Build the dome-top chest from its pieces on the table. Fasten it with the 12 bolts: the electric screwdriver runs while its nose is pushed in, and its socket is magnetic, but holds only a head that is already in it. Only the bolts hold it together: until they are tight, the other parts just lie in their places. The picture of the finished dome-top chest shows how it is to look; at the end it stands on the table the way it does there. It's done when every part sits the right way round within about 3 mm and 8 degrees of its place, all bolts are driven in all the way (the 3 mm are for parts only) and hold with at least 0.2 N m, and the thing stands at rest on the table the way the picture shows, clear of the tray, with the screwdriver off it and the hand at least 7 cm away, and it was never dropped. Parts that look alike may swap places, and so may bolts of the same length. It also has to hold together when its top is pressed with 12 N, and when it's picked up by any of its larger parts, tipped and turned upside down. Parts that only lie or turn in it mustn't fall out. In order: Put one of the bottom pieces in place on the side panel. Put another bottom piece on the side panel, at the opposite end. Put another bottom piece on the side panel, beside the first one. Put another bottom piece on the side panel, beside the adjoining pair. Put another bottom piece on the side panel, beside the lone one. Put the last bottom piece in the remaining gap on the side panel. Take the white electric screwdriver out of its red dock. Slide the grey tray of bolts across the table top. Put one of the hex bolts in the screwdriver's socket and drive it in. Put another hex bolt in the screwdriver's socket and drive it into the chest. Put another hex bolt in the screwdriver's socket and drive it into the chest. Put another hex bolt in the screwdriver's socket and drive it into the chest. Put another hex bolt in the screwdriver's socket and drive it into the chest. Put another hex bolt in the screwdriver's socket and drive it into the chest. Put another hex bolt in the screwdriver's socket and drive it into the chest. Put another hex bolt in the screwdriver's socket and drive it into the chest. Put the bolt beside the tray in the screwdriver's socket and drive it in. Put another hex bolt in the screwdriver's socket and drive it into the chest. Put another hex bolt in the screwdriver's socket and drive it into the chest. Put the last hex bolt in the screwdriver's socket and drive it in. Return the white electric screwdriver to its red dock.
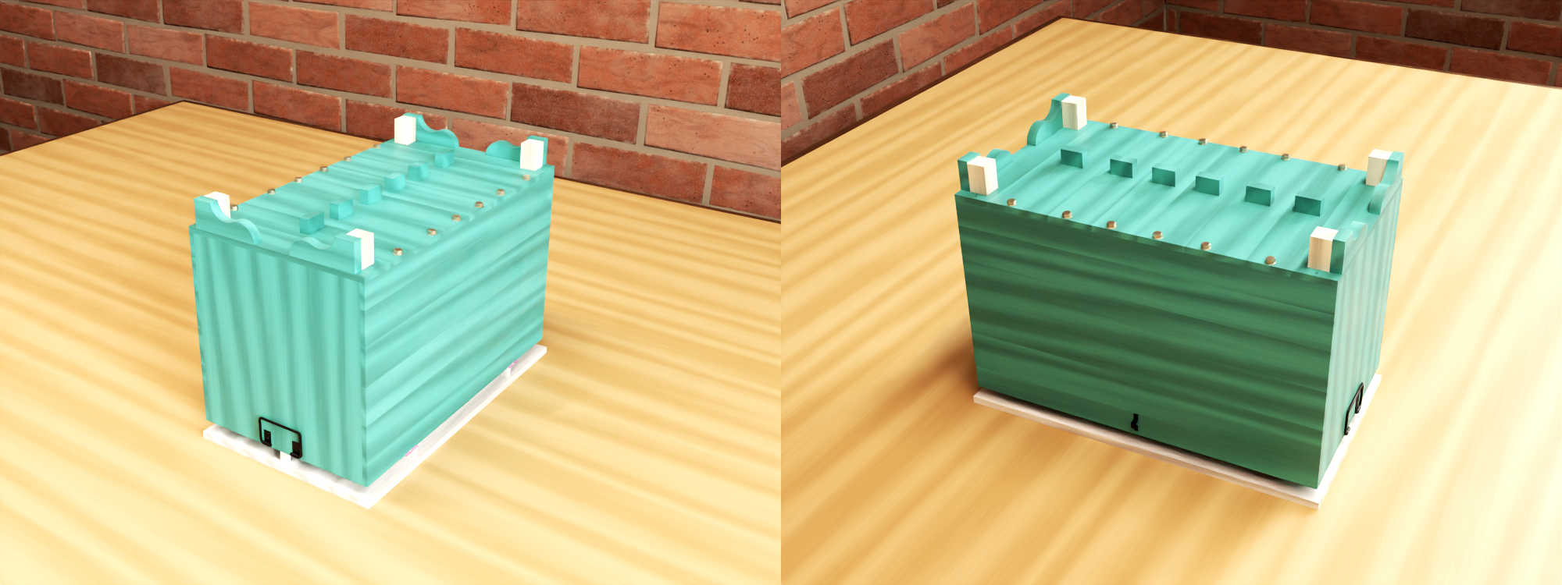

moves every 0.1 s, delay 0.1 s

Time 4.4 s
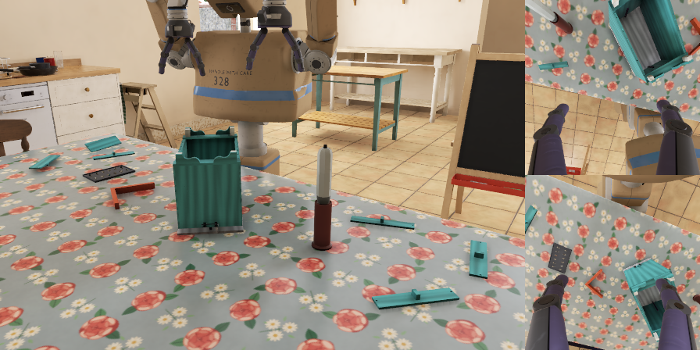C519 R435533592501600501592500461126t500426646i500574647e409468641 L507527548500600500408500538126t500575646i500426647e539465592

R500499502 L500499502
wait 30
R500499501500500499500 L499500501
R502497499500501495500 L495508499503498504500
R504494496500501489500e488501501 L490519496507495508500e510512480
R506490491500502482500e479502503 L483531494513491513500
R507486488500502477500e471506502 L475539495518487517500e523533459
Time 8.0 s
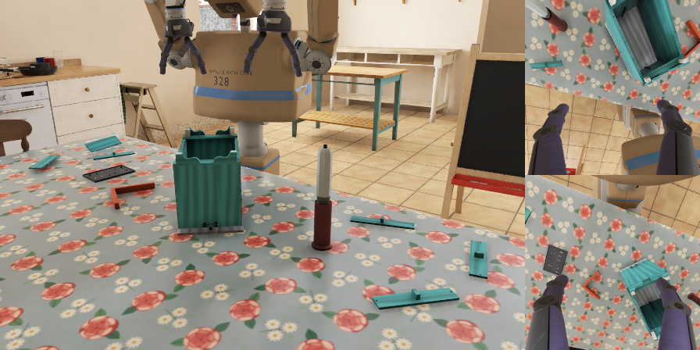C519 R436532591510599501591491460126t500426646i500574647e405469642 L504532547493600507406491534126t500575646i500426647e543469585

R504483484500502473500 L469539498521483520500
R501480482499503470500 L468534502523481520500
R496477480498503469500 L468525505524480519500
R491476479497503469500 L469517506525480518500
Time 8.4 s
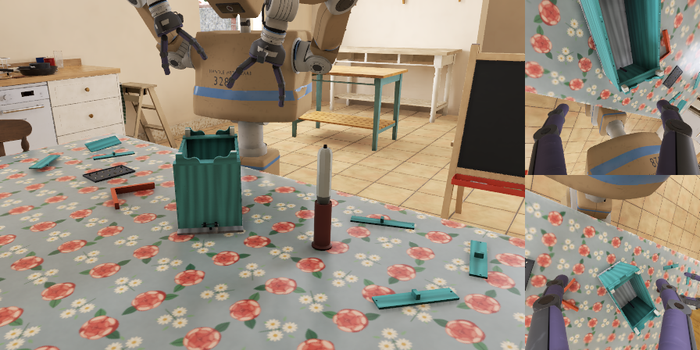C519 R439526584542591501582462457126t500426646i500574647e393473641 L492546546468590528407464509126t500575646i500426647e552483572

R485476478496504469500 L470508506526479517500
R479477476495505469500 L471501504526479516500
R473479474493506470500 L473493503528479515500
R470482473492506471500 L476488502529479514500
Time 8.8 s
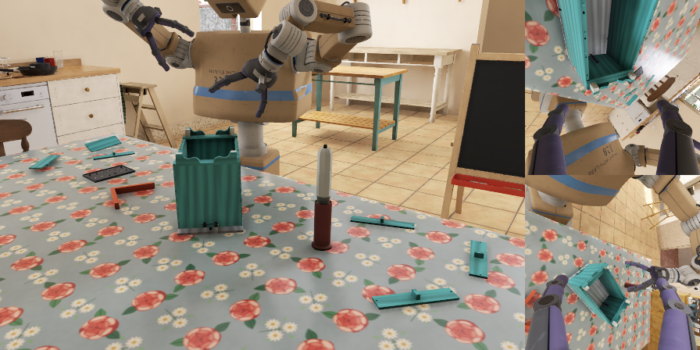C519 R433515573579561493552427456126t500426646i500574647e375489638 L477550548436564543423448463126t500575646i500426647e563508561

R467485470490507471500 L478481500530480514500
R467488468488509473500e479545495 L480475498529482513500
R466491465487511473500 L481467497531483513500
R468494464486512474500 L481461496532485513500
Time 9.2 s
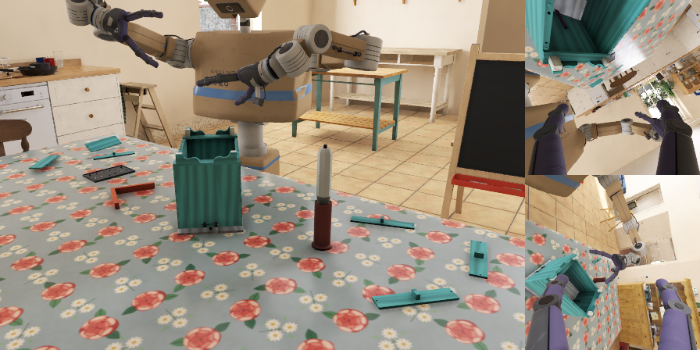C519 R420509559594525477515408464126t500426646i500574647e366507636 L468541547416533543447460426126t500575646i500426647e569526560

R476495464485514476500 L482455496532487514500
R484493464485515477500 L483450496532489515500
R490488466486517477500 L486446495533490516500
R495484469487518477500 L489445493533492516500
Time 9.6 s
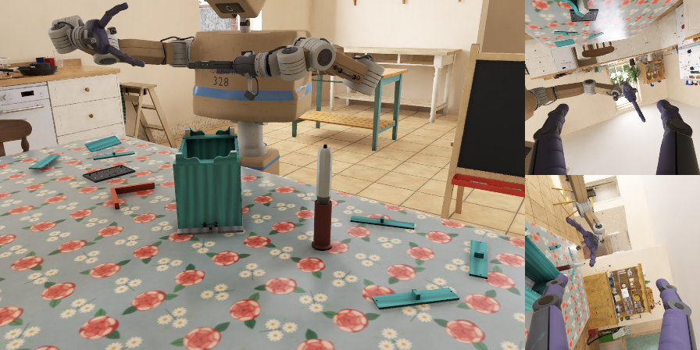C519 R411506543590488459479404483126t500425646i500574647e366526632 L460522544406499534466490406126t500575646i500426647e568540561

R495479473489519476500 L492444490534493517500
R494474477490519475500 L496445487533493517500
R490471483493519475500 L502449484532493518500
R485470487495519475500 L508451481533493518500
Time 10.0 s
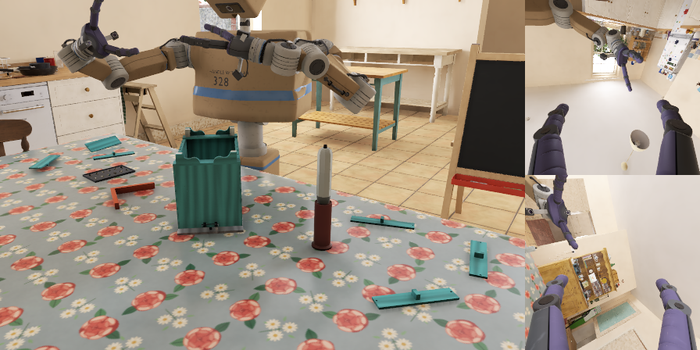C519 R407497532568454443448415506126t500425646i500574647e371545630 L458499538407466516474527407126t500575646i500426647e561551563

R478470493497519475500 L513457477533494518500
R473471498499520474500 L516461474532494518500
R467476505502520475500 L520469471532493518500
R463480512505519476500 L524475469532493517500
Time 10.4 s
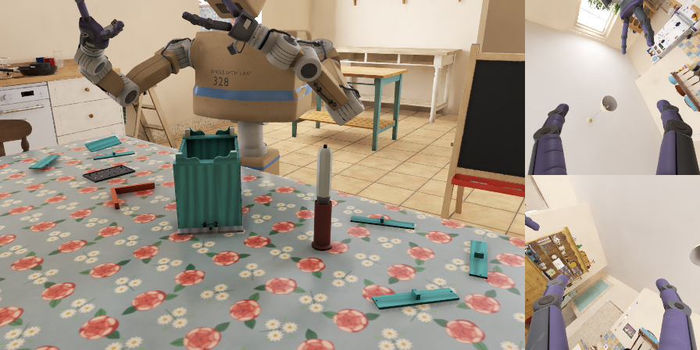C519 R398487528537437431429434522126t500425646i500574647e377554629 L463484529417445492472555422126t500575646i500426647e556557564

R460487519507519478500e508517505 L528483468533493517500
R460493524509519481500 L531490468533492517500
R461500530510518485500 L533499469533492516500
R463503534511516489500 L534505471532492515500
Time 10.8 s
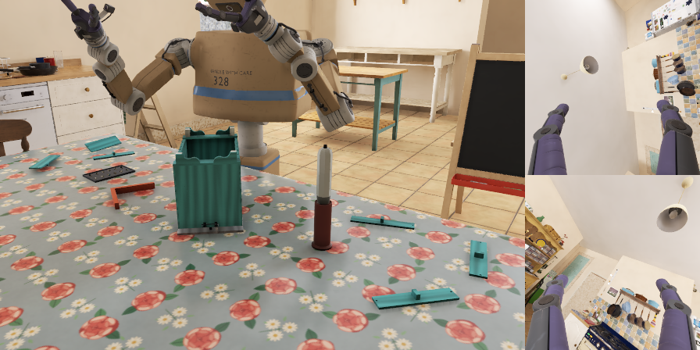C519 R378482535494441419420454539126t500425646i500574647e380563633 L476477513435440453460579453126t500575646i500426647e550564567

R467506537513516493500 L535512475532491515500
R471507539514515496500 L534517479532491514500
R476507539514514499500 L533522484532491514500
R481507536513512501500 L531523488529491513500
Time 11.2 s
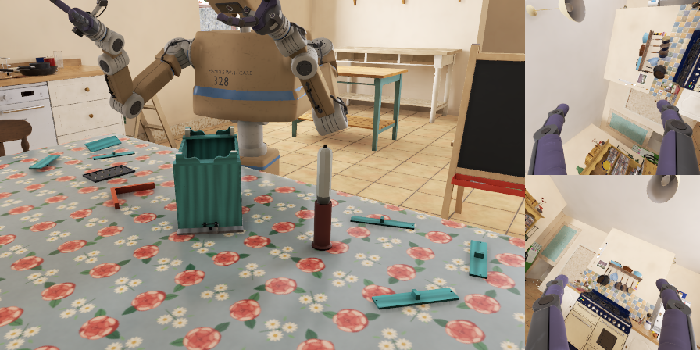C519 R364487550471458414426453548126t500425646i500574647e374565640 L491484501453456423447583485126t500575646i500426647e546567569

R488506527510509502500e486497512 L524521494523492510500e492501501
R493504519507507502500 L516516498516495506500
R497501510 L509508501509497503500
hold
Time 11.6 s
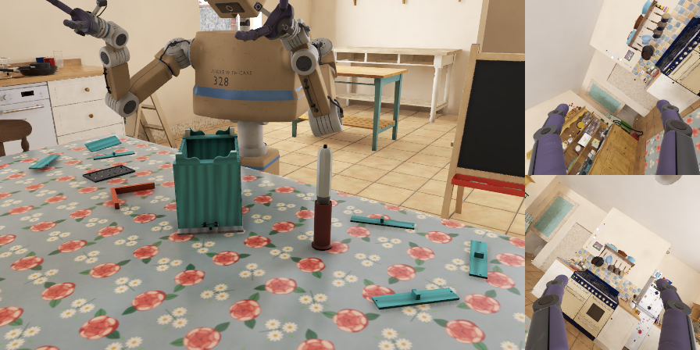C519 R359489559463467413433445550126t500425646i500574647e370565643 L499493499465474410437578502126t500575646i500426647e544568569

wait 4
L501499501
hold
hold
hold
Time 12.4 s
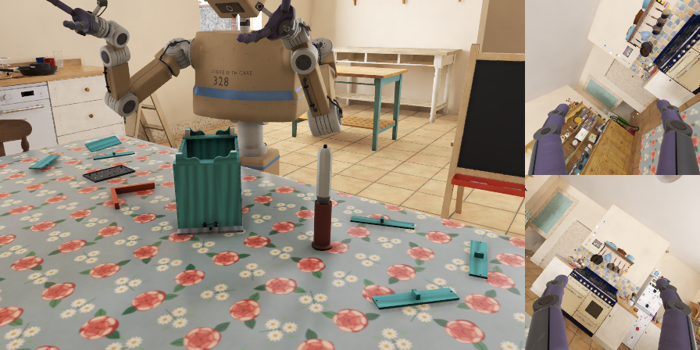C519 R359490560462468413433444550126t500425646i500574647e370565643 L500494498466476409436577504126t500575646i500426647e544568569

R501499502
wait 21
B499499499
B492495495
B479487489
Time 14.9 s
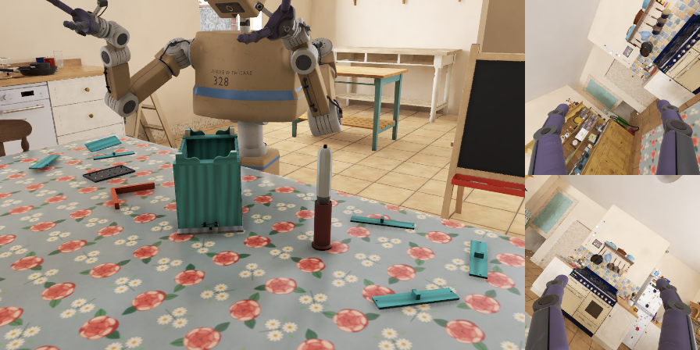C519 R358490560461468413434444550126t500425646i500574647e369565646 L500494499466476409436577504126t500575646i500426647e543568570

R500497505500500500500 B467479482
B462475479
L499497504500500500500 B464476480
B474483486
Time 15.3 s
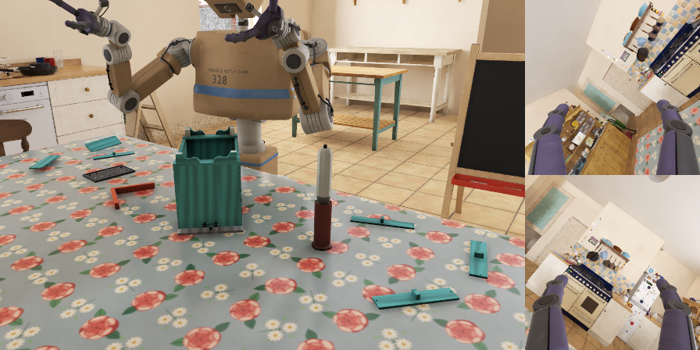C519 R352489580458468415436444553126t500425646i500574647e366565662 L490493512462476411437577506126t500575646i500426647e537568580

B488490492
R503500494 B496486490
B498474483
B496463477
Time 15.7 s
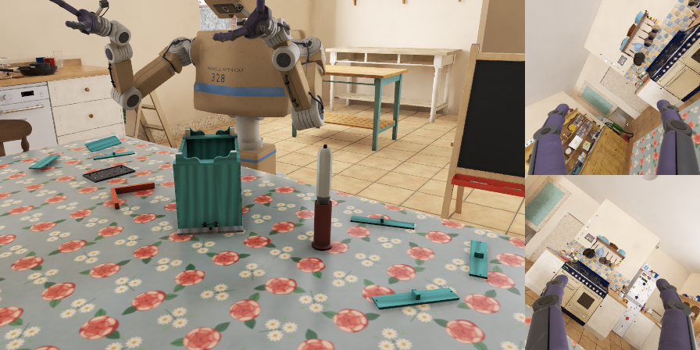C519 R346490592455469416438444555126t500425646i500574647e361565678 L481495519458477412437577510126t500575646i500426647e527568588

B496461477
B498471482
B499484490
B500484490
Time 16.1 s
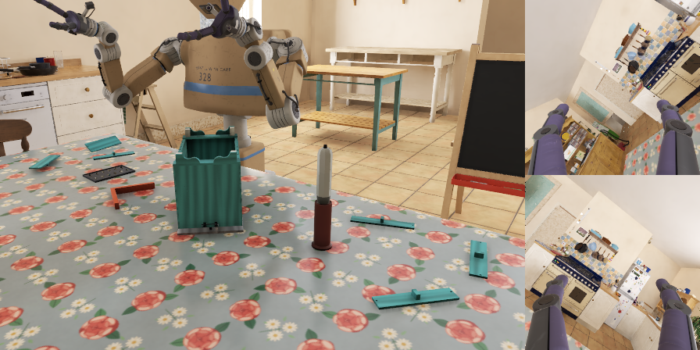C519 R326490610450469420441445559126t500425646i500574647e350565690 L458493530453476415438577513126t500575646i500426647e512568592

B500474483
B499463476
B499462475
B499472482
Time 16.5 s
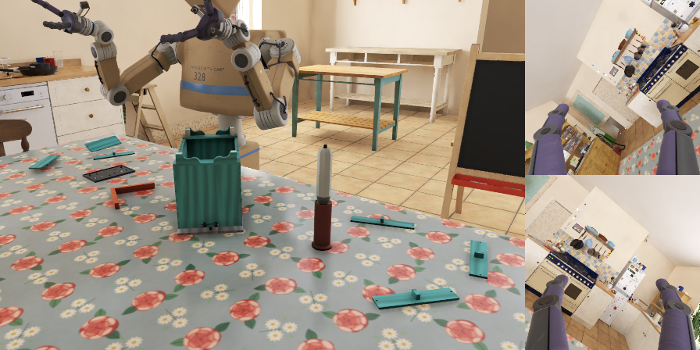C519 R314490622446469422444444561126t500425646i500574647e339565705 L441494535449477417438577516126t500575646i500426647e495567597

L505499498 B500486490
B501484489
B502472482
B502462476
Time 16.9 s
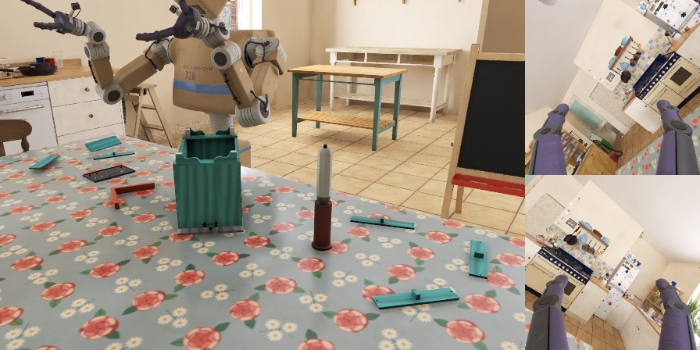C519 R308489630444469424446444563126t500425646i500574647e335564709 L432494538447477419438577518126t500575646i500426647e489568599

B502463476
B502474483
hold
hold
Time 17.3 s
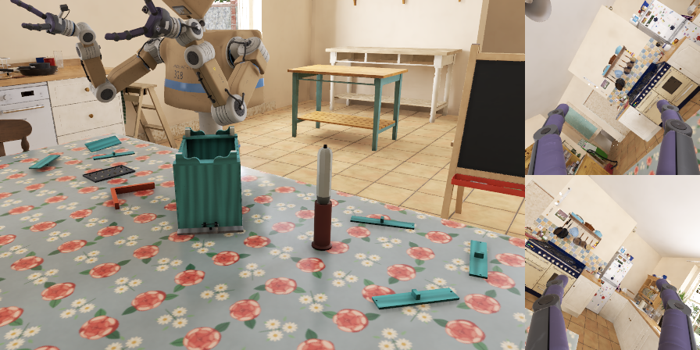C519 R288490649438469428450445567126t500425646i500574647e324564725 L406493550441477422441577522126t500575646i500426647e470568604

hold
hold
hold
hold
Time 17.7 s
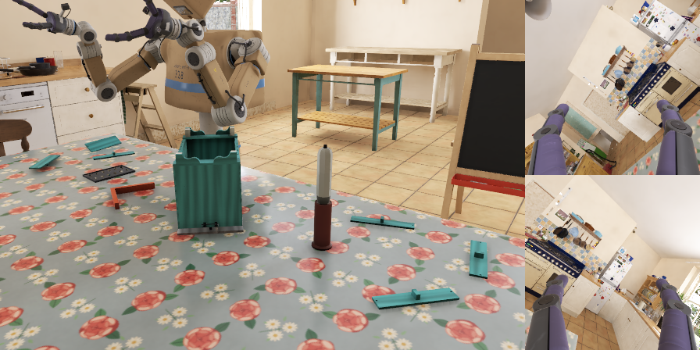C519 R290489647439469428450444566126t500425646i500574647e324565725 L408494548441477422440577522126t500575646i500426647e470567604

hold
hold
hold
hold
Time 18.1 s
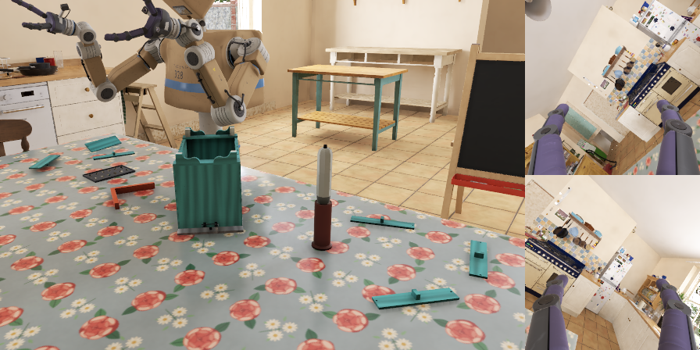C519 R290490648439469428450444566126t500425646i500574647e324565725 L408493549441477422440577522126t500575646i500426647e470567604

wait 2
R501499501
L501499501
hold
Re503497504 Le506497503
hold
Re504496507 L502499501e508496505
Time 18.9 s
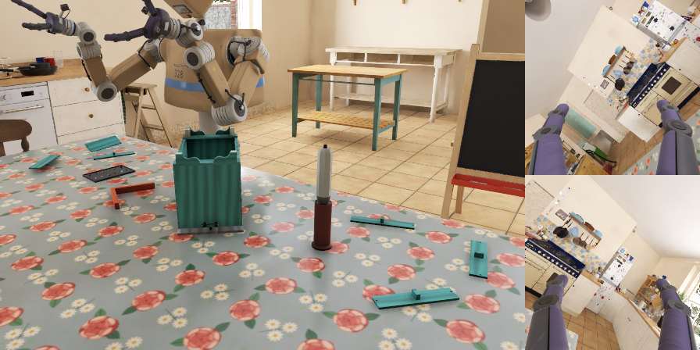C519 R290489648439468428450444566126t500425646i500574647e325564726 L408493549441476422440577522126t500575646i500426647e472566605

Re505497507 Le507497506
Re506494508 Le508494506
R501500501e506495507 Le508495507
R501500501e507494507 Le508494507
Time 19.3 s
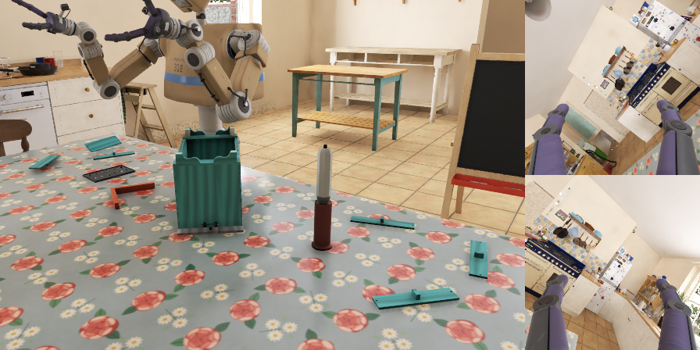C519 R290490648439469428450444566126t500425646i500574647e326562728 L408494549441477422440577522126t500575646i500426647e474565607

Re508493508 Le508493509
Re508492508 Le508492510
Re509491508 Le508491511
Re510491508 Le508491511
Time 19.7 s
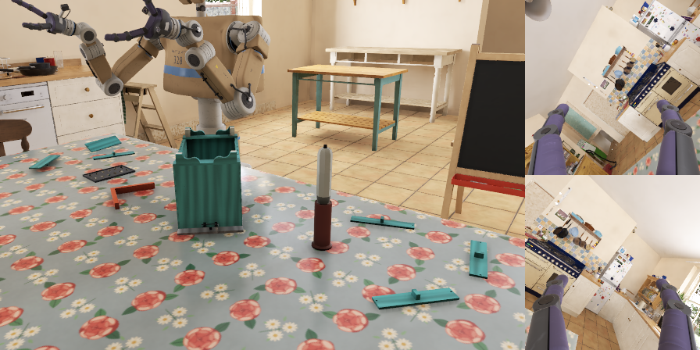C519 R290490648439469427450444566126t500425646i500574647e330559733 L408494549441477423440577522126t500575646i500426647e478562611

Re510490508 Le508489512
Re510489509 Le508489512
Re510487509 Le508487513
Re511486509 Le508486513
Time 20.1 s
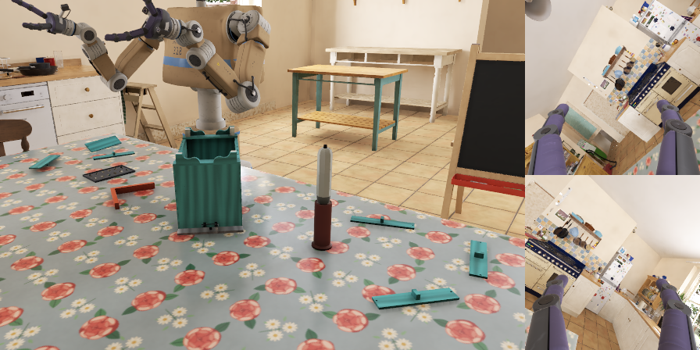C519 R290490648439469427450444566126t500425646i500574647e334554737 L408494549441477422440577522126t500575646i500426647e482557616

Re511486509 Le508485513
Re511485509 Le508485513
Re510484509 Le507484513
Re510483508 Le507483512
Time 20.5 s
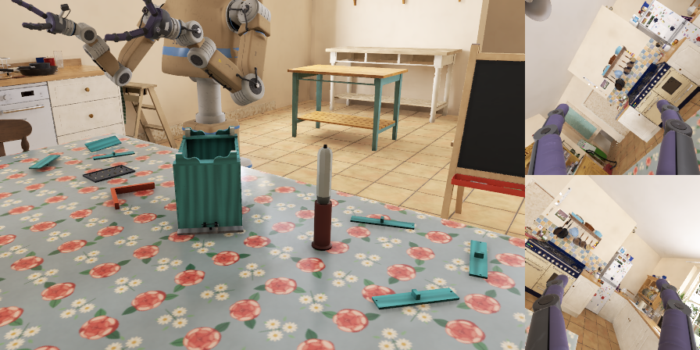C519 R290490648439469427450444566126t500425646i500574647e338549741 L408494549441477422440577522126t500575646i500426647e486551622

Re510483507 Le507483512
Re509483507 Le506483511
Re509483506 Le505483510
Re508483505 Le505483509
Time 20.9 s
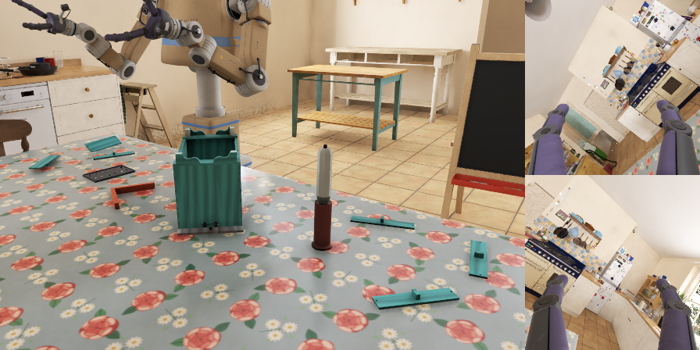C519 R290490648439469428450444566126t500425646i500574647e342542745 L408494549441476422440577522126t500575646i500426647e489545626

Re507485504 L501499501e504484508
R501498501e506485504 Le503485507
Re506485503 Le503485507
Re506486502 L501498501e502485506
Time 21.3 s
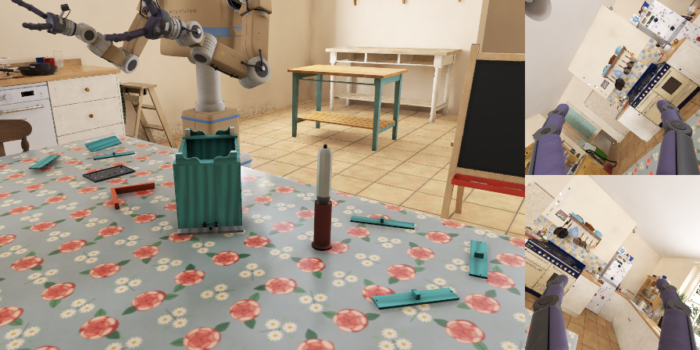C519 R290490648439469427450444566126t500425646i500574647e345536748 L408494549441477422440577522126t500575646i500426647e491538630

Re505487502 Le502487505
Re504488501 Le501488504
Re503489501 Le501489503
R501498501 L501498501
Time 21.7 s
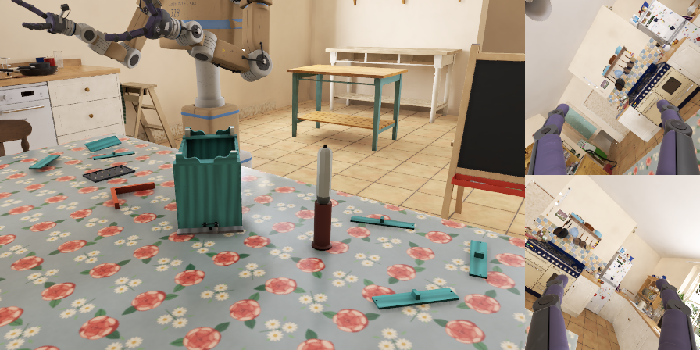C519 R290490648439469428450444566126t500425646i500574647e347532749 L408494549441477422440577522126t500575646i500426647e492535632

Re502492499 Le500492502
hold
R501497501
hold
